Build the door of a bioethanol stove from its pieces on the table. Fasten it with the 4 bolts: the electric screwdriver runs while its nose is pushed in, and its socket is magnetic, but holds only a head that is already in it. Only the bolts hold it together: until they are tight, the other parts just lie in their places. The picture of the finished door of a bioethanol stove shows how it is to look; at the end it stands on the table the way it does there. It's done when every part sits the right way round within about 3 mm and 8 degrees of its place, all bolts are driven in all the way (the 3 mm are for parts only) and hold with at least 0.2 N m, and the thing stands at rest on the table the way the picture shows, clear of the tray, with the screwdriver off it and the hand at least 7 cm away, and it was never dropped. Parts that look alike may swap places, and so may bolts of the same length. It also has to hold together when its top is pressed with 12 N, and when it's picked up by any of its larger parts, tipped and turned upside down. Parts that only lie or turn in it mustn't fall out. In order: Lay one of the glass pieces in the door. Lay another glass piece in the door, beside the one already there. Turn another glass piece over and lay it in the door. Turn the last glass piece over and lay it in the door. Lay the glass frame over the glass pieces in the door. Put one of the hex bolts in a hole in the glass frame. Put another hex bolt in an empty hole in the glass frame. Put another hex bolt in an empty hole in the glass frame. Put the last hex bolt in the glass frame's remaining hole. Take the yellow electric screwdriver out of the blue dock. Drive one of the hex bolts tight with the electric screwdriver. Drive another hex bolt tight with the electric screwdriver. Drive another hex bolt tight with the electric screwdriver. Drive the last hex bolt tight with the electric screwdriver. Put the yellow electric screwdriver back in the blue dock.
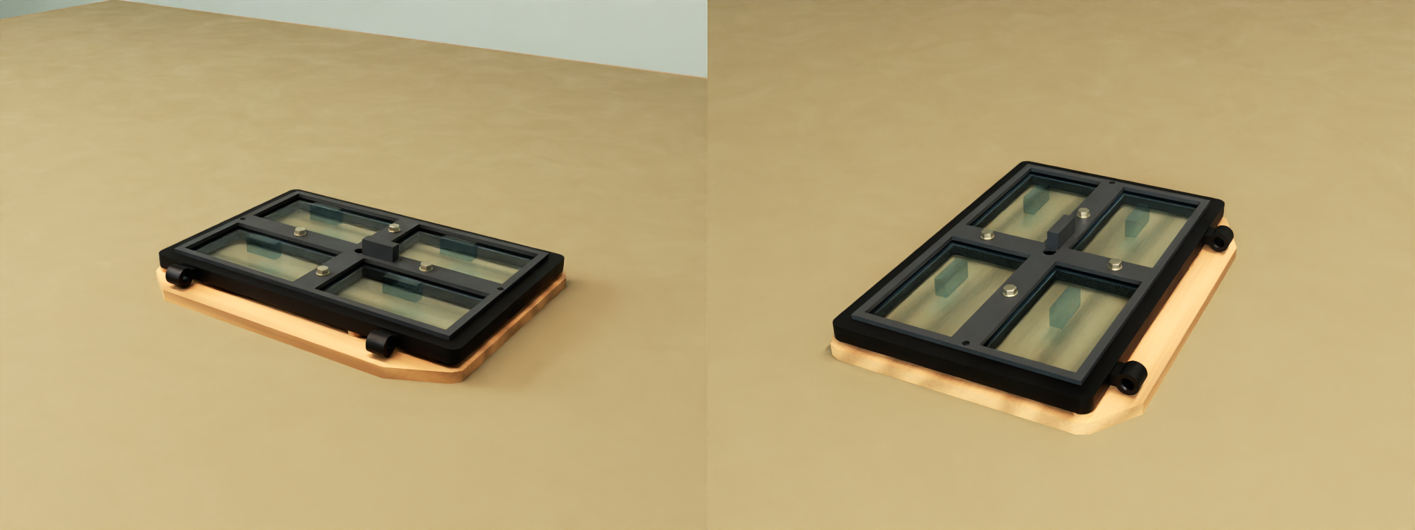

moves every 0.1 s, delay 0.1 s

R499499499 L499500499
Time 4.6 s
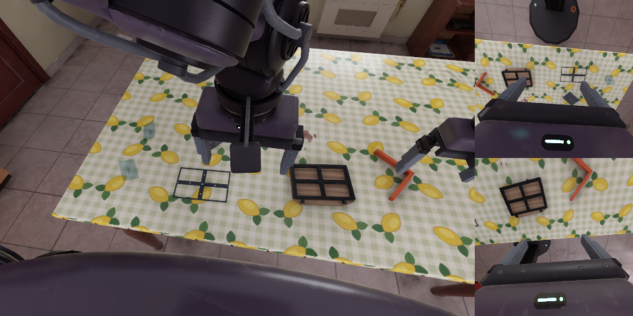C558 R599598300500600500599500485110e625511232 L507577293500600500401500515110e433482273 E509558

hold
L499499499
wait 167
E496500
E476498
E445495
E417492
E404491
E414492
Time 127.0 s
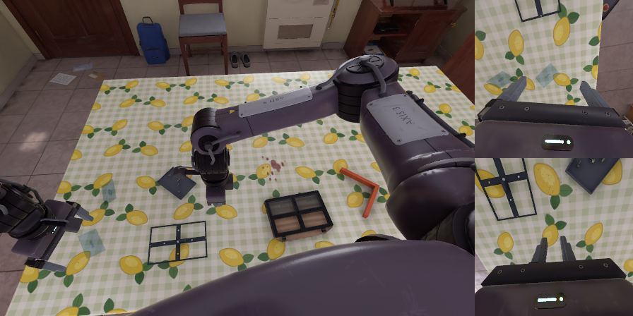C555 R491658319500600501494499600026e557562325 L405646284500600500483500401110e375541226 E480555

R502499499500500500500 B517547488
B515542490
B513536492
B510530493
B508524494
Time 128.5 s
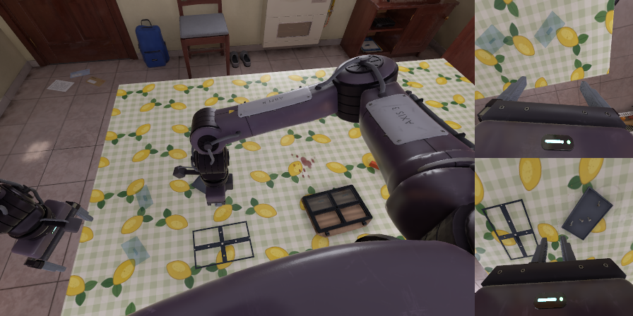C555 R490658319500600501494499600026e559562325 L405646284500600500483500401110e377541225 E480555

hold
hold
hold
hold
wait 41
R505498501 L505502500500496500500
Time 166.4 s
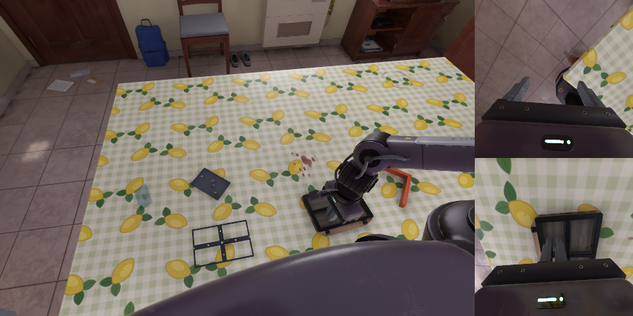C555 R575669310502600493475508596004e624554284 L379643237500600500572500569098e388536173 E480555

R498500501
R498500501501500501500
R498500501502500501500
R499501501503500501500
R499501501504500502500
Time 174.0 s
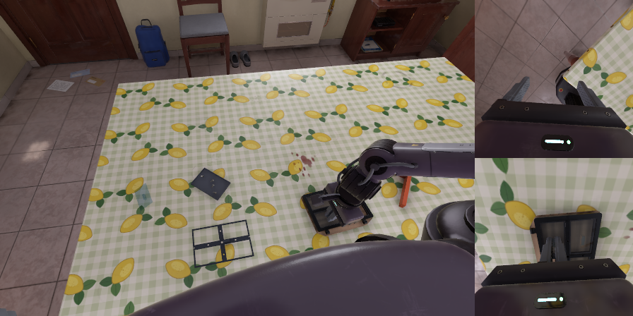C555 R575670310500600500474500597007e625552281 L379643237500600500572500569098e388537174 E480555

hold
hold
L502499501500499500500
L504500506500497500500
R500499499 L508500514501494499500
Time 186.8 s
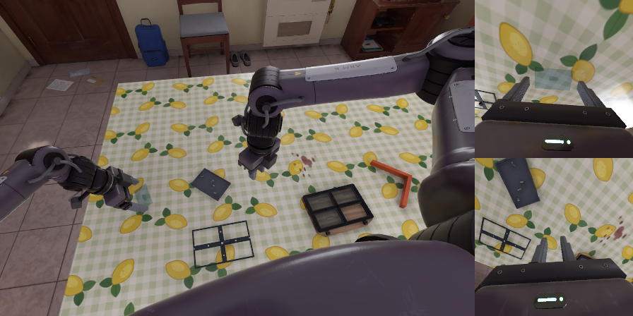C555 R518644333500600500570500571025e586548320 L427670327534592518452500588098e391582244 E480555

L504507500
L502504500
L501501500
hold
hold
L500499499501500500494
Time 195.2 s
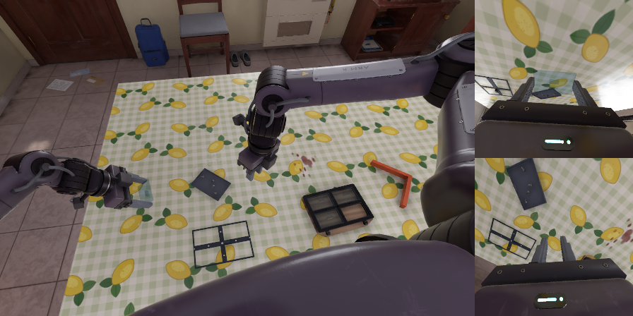C555 R514642331485599495569514571025e592548317 L438656324557578526465495593078e386581235 E480555

R468490485490498531500 L536467484522514475500
R463489485488499536500 L537465484524512474500
R462490485487499538500 L537468483525510474500
R460487486488499539500 L534466485526508475500
R461487485489499538500 L529470486524506478500
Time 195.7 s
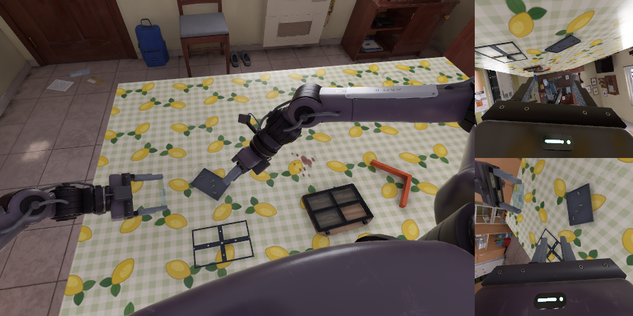C555 R493637323430567475540566564025e604558308 L457639316589529534477465591078e386587220 E480555

R464488484489499538500 L524475487520504481500
R466490485489499536500 L518482490515502486500
R468491486490500533500 L512488493510501491500
R473493487493500526500 L507494496
R478495488495500518500 L503498498501500498500
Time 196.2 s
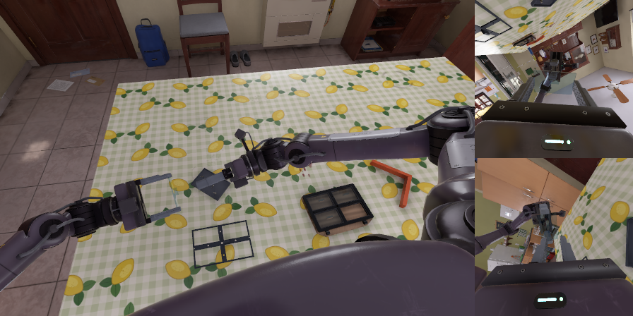C555 R476632315406510466491586549025e598577307 L466630311594501534471450581078e388592217 E480555

R485497492497501510500
R491498495499501504500
R496499497
hold
hold
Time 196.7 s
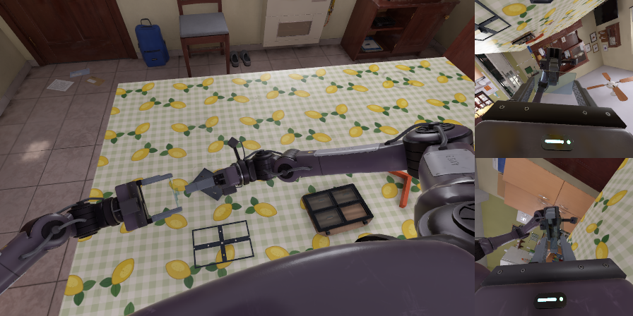C555 R471631313406500467484587547025e595582307 L466630311594500534470450581078e389592217 E480555

hold
L500499499
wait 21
R500499499
R497499498
R494499497e494500505
R491499496
R490499496499500500500
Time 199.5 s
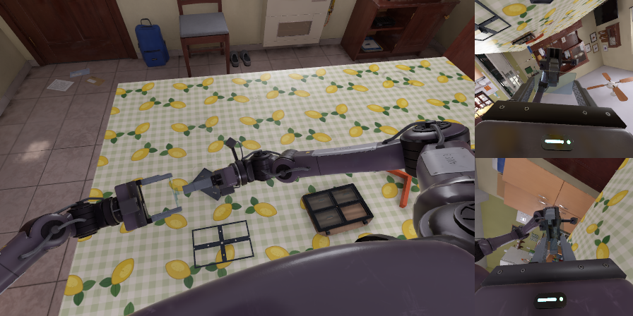C555 R469631313406500467484587547025e593582308 L466630311594500534470450581078e389592216 E480555

R490499496
R492499496
R495499497
R497499498
hold
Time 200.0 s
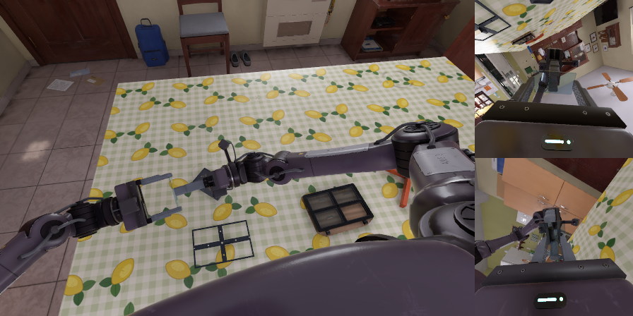C555 R465631311406500467484587546025e591583308 L466630311594500534470450581078e389592216 E480555

R500499499
R500499499500500500494
hold
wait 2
R500500499500500500494
hold
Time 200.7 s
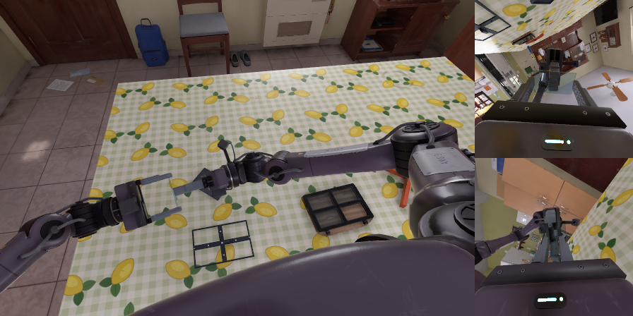C555 R464631311406500466483587546014e591583309 L466630311594500534470450581078e389592216 E480555

R500500499500500500495
hold
R501500499501500499497
hold
R500499498500500500497
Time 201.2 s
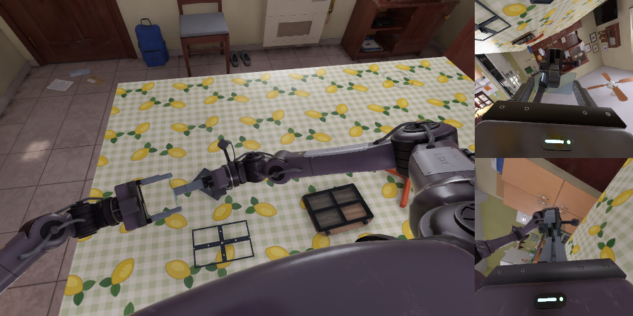C555 R464631311406501466484587547005e591583309 L466630311594500534470450581078e389592216 E480555

hold
R500499499
R500499499500500500504
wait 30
L501500500500500500520
hold
hold
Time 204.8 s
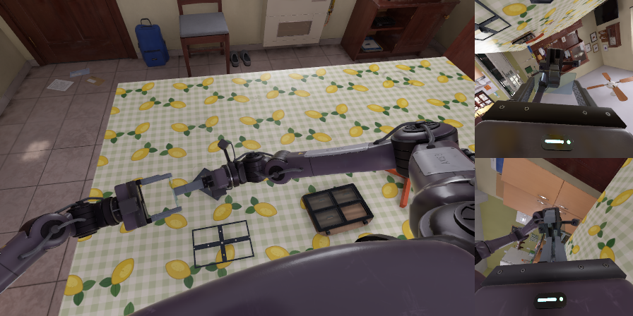C555 R464631311406501467484587547005e591583309 L466630311594499534470450582078e389592217 E480555

L501499499
hold
hold
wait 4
L499500499
L496500497
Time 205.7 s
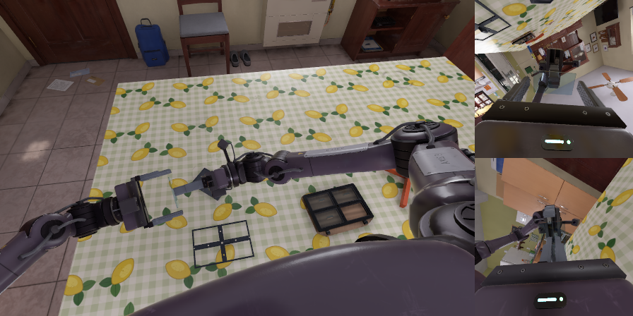C555 R464631311406500466484587547004e591583309 L466630311594500534470450582098e389592217 E480555

L491499495
R503499500 L485499493500500501500
R507499500 L478499490500500502500
R513500501502500499500 L473499486499500505500
R520502501505499496500 L471499481497500509500
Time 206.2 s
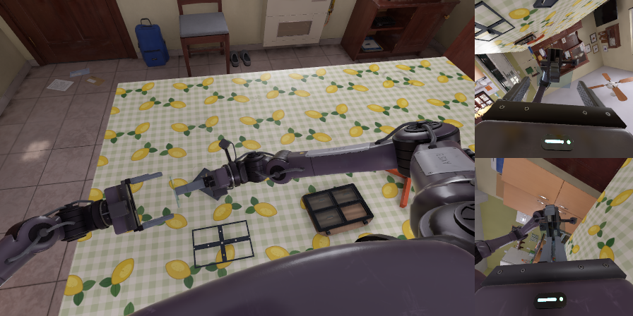C555 R466631312406501467484587547004e593582308 L457630308594502534471450582098e385586212 E480555

R530504501508499494500 L471498476496500513500
R539507499511499491500 L471499471494500515500
R545509499514499489500 L471500470493500517500
R548509499516497487500e526467490 L471501469493501519500
R550509500516496487500 L470501470494501519500
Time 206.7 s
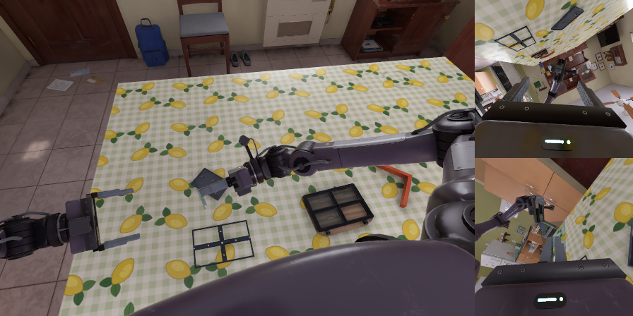C555 R486635312408523468497577563004e607567304 L441630294589531533485453587098e379567200 E480555

R550510501516496487500 L468502470494500518500
R550510500515495486500 L467503470493500518500
R551510499515494486500 L467504469493501519500
R552511498515494486500 L467505468493501519500
R553511499515493486500 L467506467493500519500
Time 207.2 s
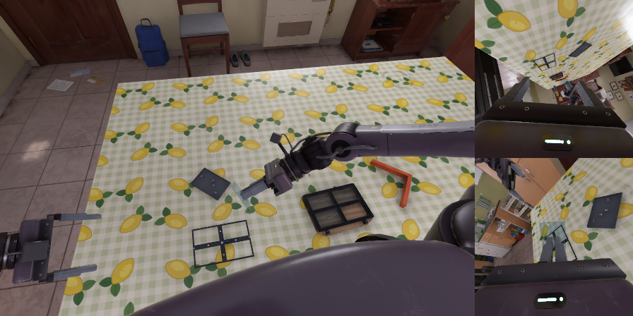C555 R513640313421554472507554584004e620555291 L423632277572564526501462592098e379549190 E480555

R553512500514492485500 L468506467494500519500
R552513501514492485500 L468507468494500518500
R551513501513492485500 L467507468493500518500
R551512501512491485500 L467507468493500519500
R552512501512490485500 L467509468493500519500e506486491
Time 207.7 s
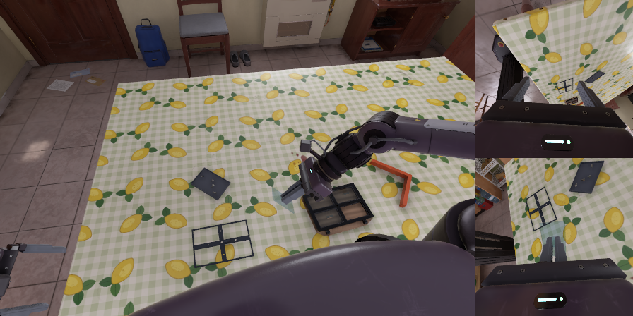C555 R542647313442579480506529596004e626551279 L404636260545588517512476596098e383535183 E480555

R553513501512490484500 L466510468493500518500
R553513500511490484500e506498483 L465509469493501518500
R552512500510490484500 L467510470493500518500
R552511502510490484500 L471508475495500516500
R552511502509490484500 L477507479496500513500
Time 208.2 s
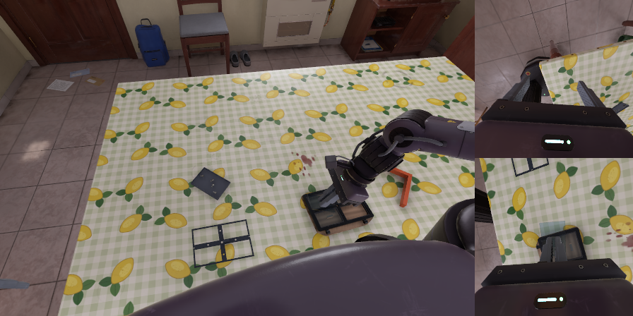C555 R570653314471595490492508599004e629548269 L385641244512599505517493598098e386529180 E480555

R550512501508490484500 L484506485497500509500
R545512501507491486500e502499492 L490503490498500506500
R536512501505493489500 L495501495
R525512501503495492500
R514510499502497495500
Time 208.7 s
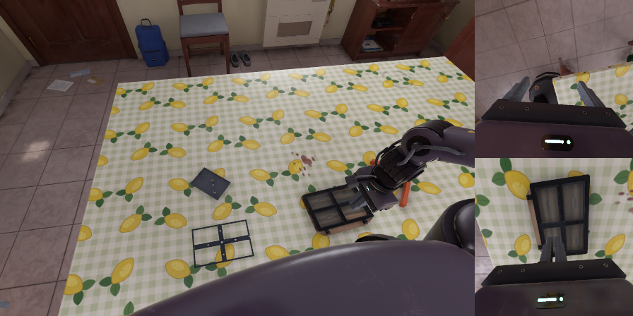C555 R594660315496600499477500597004e629547266 L379643238500600501518499598098e386528180 E480555

R505506499
hold
R500500499
hold
hold
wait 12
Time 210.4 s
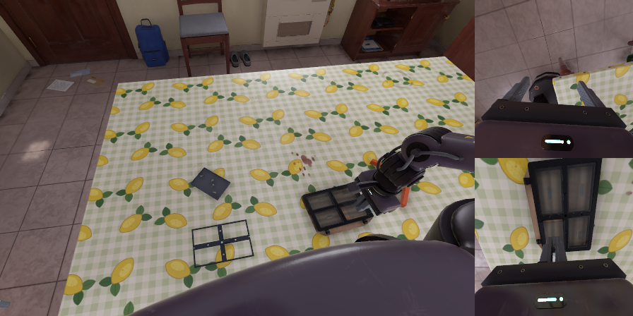C555 R596663315499600500475500597004e629547266 L379643238500600501518499598098e386528180 E480555

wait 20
R501501499499500499500
R502505499497500497500
R502507499496500496500
R501508498496500496500
R501508498497500497500
R501506498
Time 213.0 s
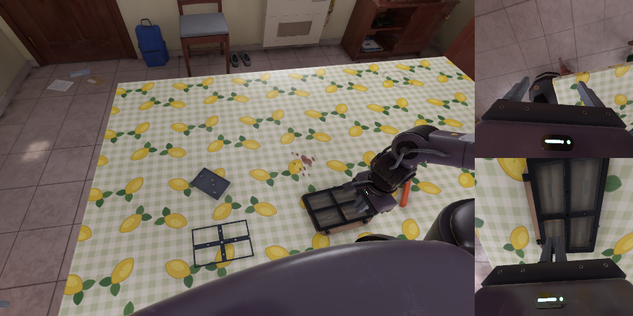C555 R597666314505600494475507597004e628549273 L379643238500600501518499598098e386528180 E480555

R500503499
R500501499
R499500499
R498500499
R498500500
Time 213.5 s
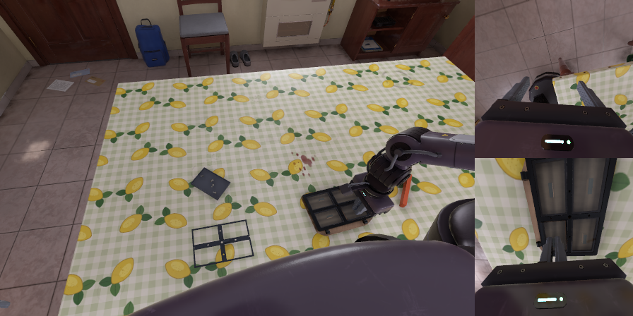C555 R596668314505600494475507597004e627550275 L379643238500600501518499598098e386528180 E480555

R499500500499500502500
R500500500499500503500
R500501500
R500501501500500502500
R500500502
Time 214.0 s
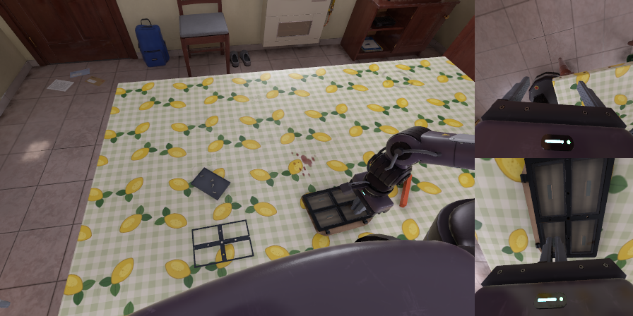C555 R596668315503600493475508596004e627550275 L379643238500600501518499598098e386528180 E480555

hold
R500499501
R501499501
R501500501501500500500
R501500501503500500500
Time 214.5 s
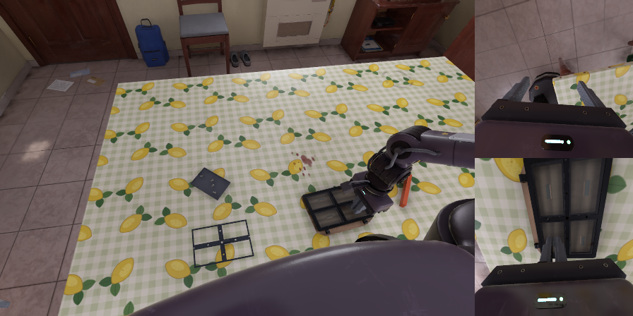C555 R596668315501600492475508596004e627550275 L379643238500600501518499598098e386528180 E480555

R501500501504500501500
R501501501504501501500
R501501500504501501500
R500501500503500500500
R500501500502500500500
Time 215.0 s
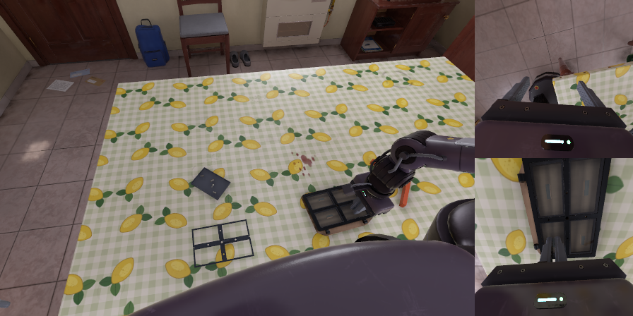C555 R596669315500600498475502597004e628549272 L379643238500600501518499598098e386528180 E480555

R500501499502500501500
hold
hold
hold
hold
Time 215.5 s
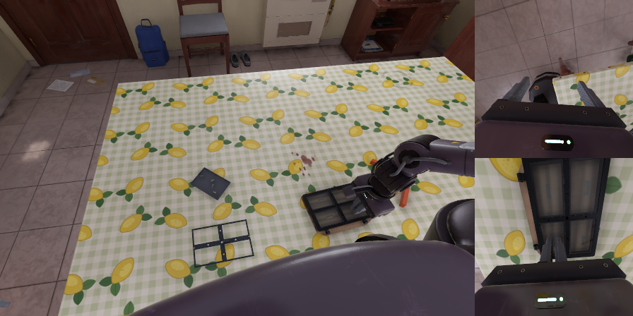C555 R596669315499600500475500597004e628548271 L379643238500600501518499598098e386528180 E480555

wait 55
R500501499500500500521
hold
hold
hold
hold
hold
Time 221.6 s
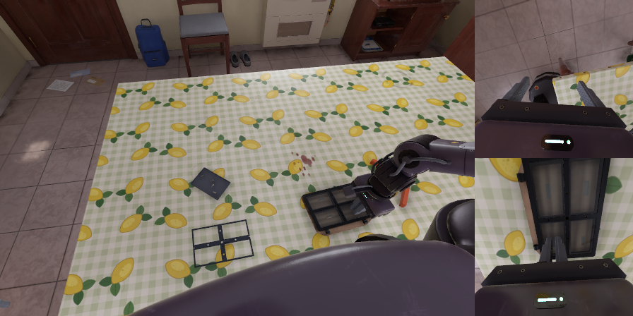C555 R596669316499600500475499597020e628548271 L379643238500600501518499598098e386528180 E480555

hold
hold
hold
hold
R501500498
R501497498
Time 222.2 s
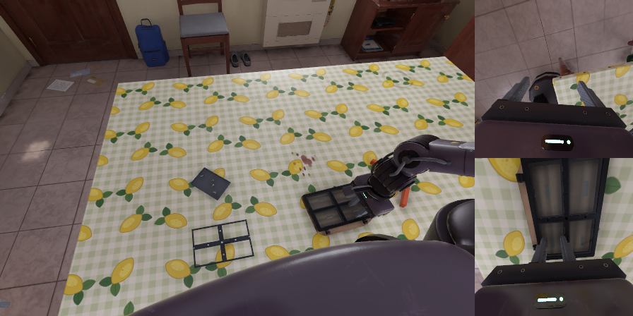C555 R596669315499600500475499597026e628548271 L379643238500600501518499598098e386528180 E480555

R500493499
R498489500500498500500
R495485499500495500500
R488483497500489500500
R479484494500480500500
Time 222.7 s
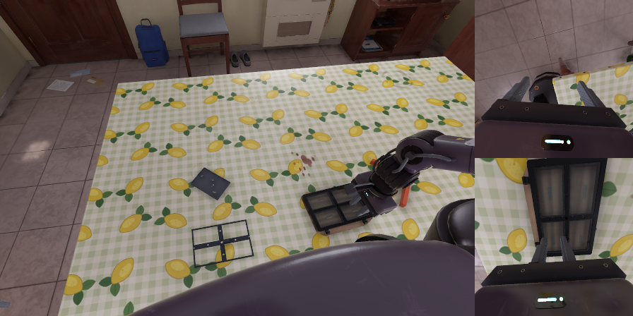C555 R594664315499600500469500595025e629547268 L379643238500600501518499598098e386528180 E480555

R469486492500471500500
R462489491500465500500
R458491490500462500500
R458492489500461500500
R458493488500460500500
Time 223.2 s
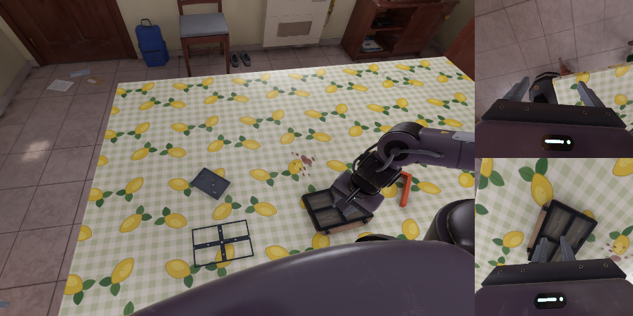C555 R575657311500600500420500560025e627549276 L379643238500600501518499598098e386528180 E480555

R457495488500459500500
R457496489500460500500e482511537
R457498490500460500500
R456500491500460501500e472512543
R456501490500460501500 L501500499
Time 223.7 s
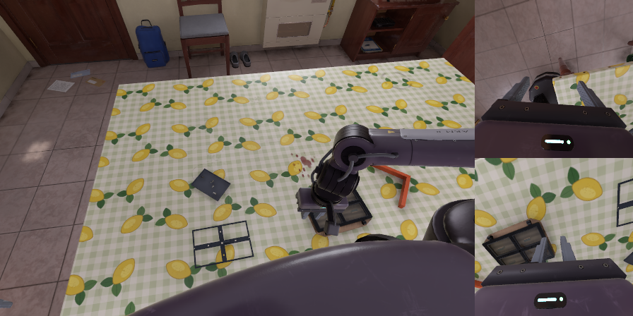C555 R551657305500600500401500486025e616558296 L379645238500600501518499598098e386529180 E480555

R456499491501459500500
R456502489500460500500
R457504489500460500500
R458504489500460500500
R458505489500460500500
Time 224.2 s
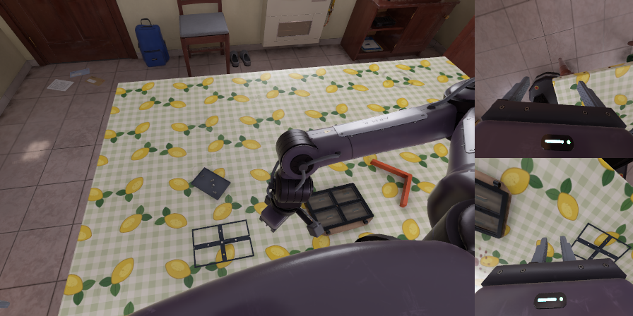C555 R527656299500600500439500421025e591563316 L379643238500600501518499598098e387527179 E480555

R458507489500460501500e447505521
R460510490500462501500e445497518
R465511491500466500500
R473511493500473500500
R481511495500481501500
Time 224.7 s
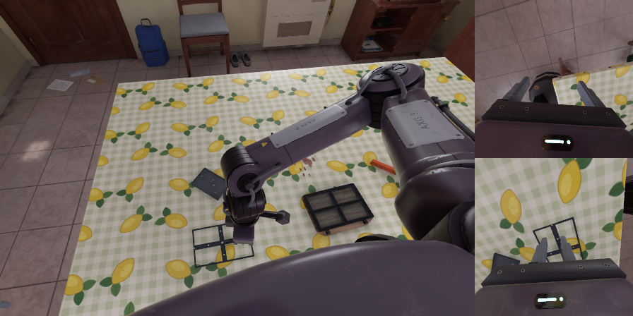C555 R506662294501600500505500400025e565566325 L379644238500600501518499598098e387527179 E480555

R491509497500490501500
R497505498500496500500
hold
hold
R501500500
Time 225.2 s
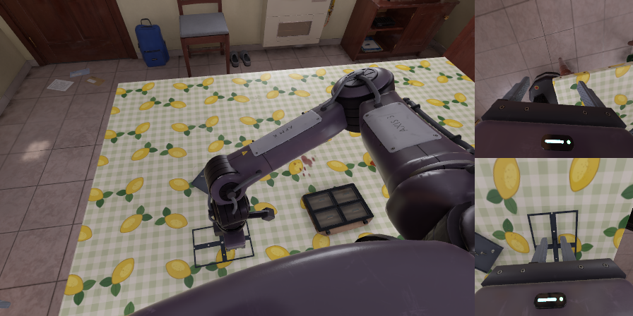C555 R501665293501600500519500402025e561567325 L379643238500600501518499598098e387527179 E480555

hold
hold
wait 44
R500501499
R497503498
R493507498
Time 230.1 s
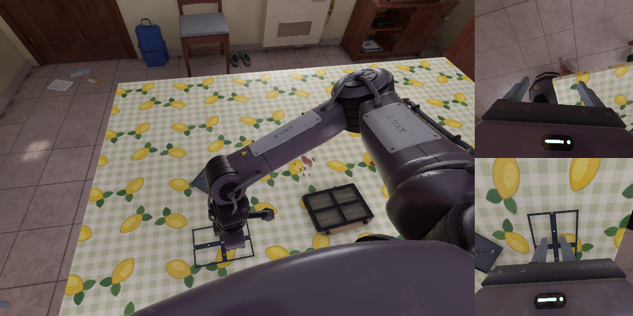C555 R500666293501600500519500402025e560568324 L379643238500600501518499598098e387527179 E480555

R491510497
R492512497500500501500
R496511498
R500509499
R501507499
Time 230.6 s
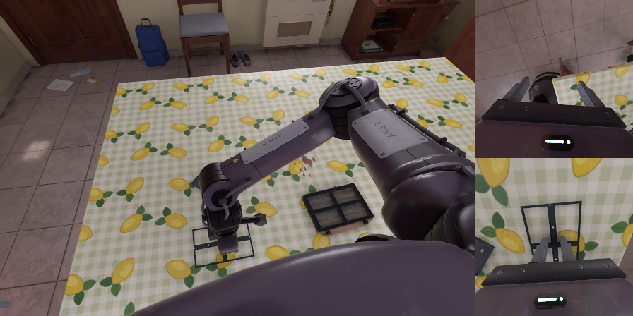C555 R497672292500600500519500402025e557572324 L379644238500600501518499598098e387527179 E480555

R501504499
hold
R501501500500500500494
hold
hold
hold
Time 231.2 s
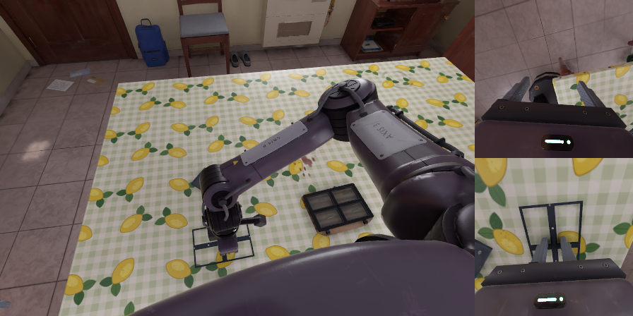C555 R497673292500600500519500402020e556572324 L379644238500600501518499598098e387527180 E480555

R501502500500501500494
hold
R502501499500500500495
hold
R502501499500500500497
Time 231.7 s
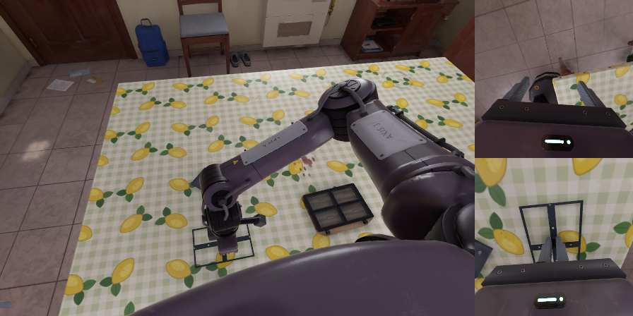C555 R497673292500600500518500402008e556572323 L379644238500600501518499598098e387527180 E480555

hold
hold
hold
R502501500500500500497
hold
hold
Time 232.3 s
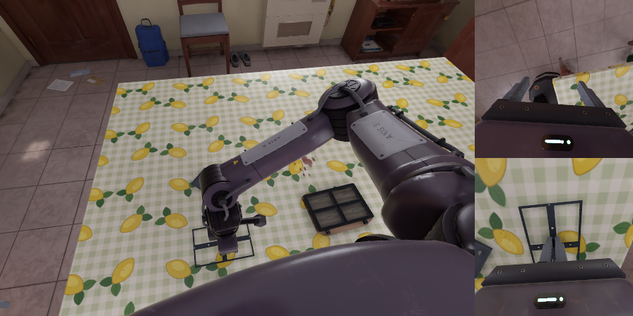C555 R497673292500600500519500402005e556572324 L379644238500600501518499598098e387527180 E480555

R502501500500500500504
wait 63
R502497499
R502492499
R502485501
R505480502
R511477503
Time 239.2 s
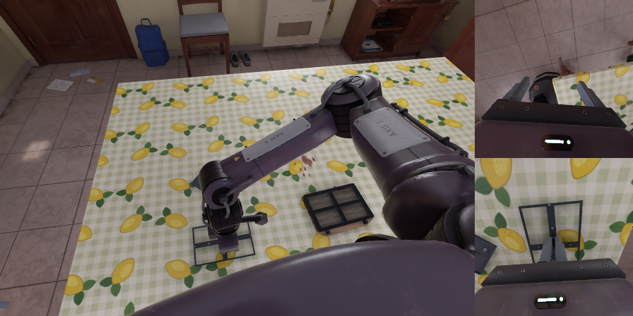C555 R498667292500600500519500402005e558569324 L379643238500600501518499598098e387527179 E480555

R520478506
R530482509500499500500e531482500
R537486511
R541489513500499500500
R544490514
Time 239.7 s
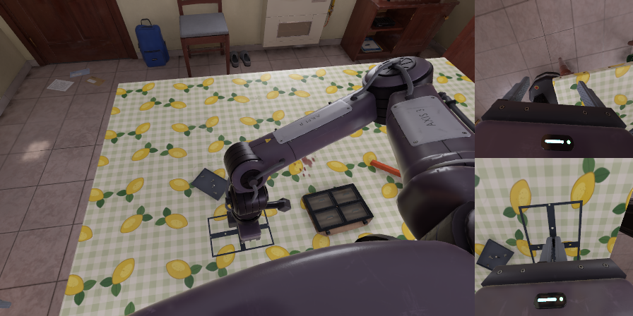C555 R514659298500600500520500402005e578560323 L379644238500600501518499598098e387528180 E480555

R544491514500499500500
R544492514
R544493514500499500500
R545495515
R544497515500499500500
